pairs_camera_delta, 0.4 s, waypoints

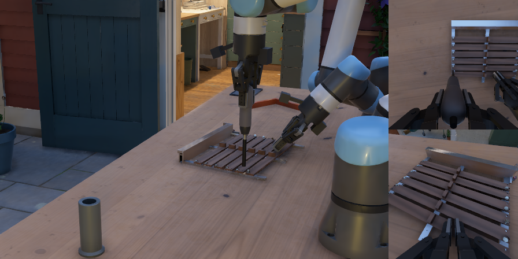R 239 36 1504, -65 70 28, 11 -28 95, 6. L 126 -80 1311, -1 96 29, 50 -24 83, 34. Camera 513, 1 -96 -29

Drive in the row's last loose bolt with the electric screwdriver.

R: position x=+0 y=+6 z=+2 rotation rx=-0.1 ry=+0.1 rz=-0.5 grip=+2 | L: position x=+3 y=+0 z=-1 rotation rx=-0.1 ry=+0.0 rz=-0.1 grip=-10
